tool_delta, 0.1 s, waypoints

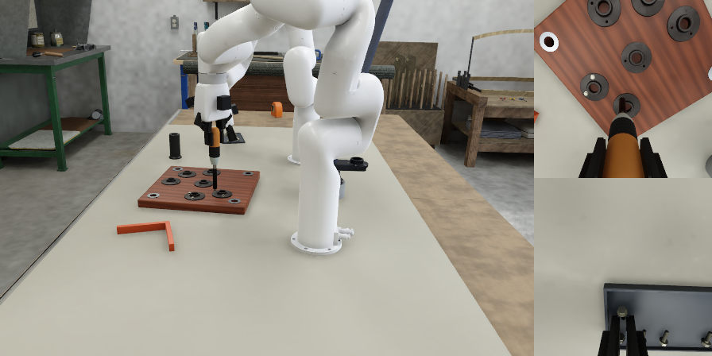R -138 531 1974, 28 96 7, -24 0 97, 6. L -142 363 1338, 1 100 0, 67 -1 74, 31. Camera 565, 1 34 94, 100 -2 0

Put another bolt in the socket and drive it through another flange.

R501500504501500500502 L500500502501500500489
